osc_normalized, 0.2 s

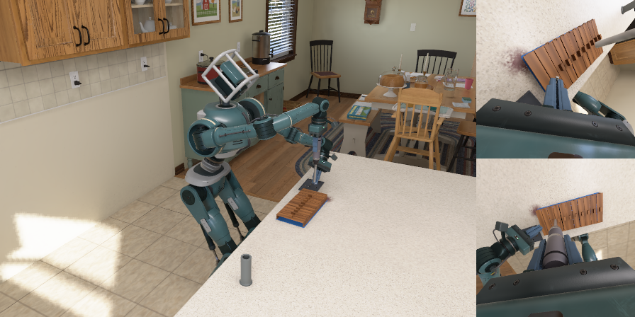R 493 46 302, 0 0 -100, -6 -100 0, 33. L 469 132 84, 2 -66 -75, -68 -56 48, 2. Base. Camera 1035 -1652 985, -45 80 -39, 87 49 0

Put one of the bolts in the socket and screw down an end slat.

[0.000, 0.000, 0.000, 0.000, 0.000, 0.000, 1.00, 0.054, -0.073, 0.023, -0.298, -0.287, -0.239, 0.99, 0.000, 0.000, 0.000]
